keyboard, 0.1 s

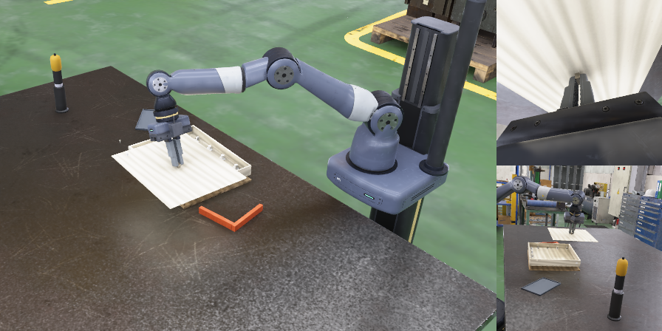R -149 920 1455, 24 92 -29, 78 0 63, 7. Base. Camera 1062, 3 54 84, 100 -5 0

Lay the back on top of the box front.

> a1 f2 w1 x7
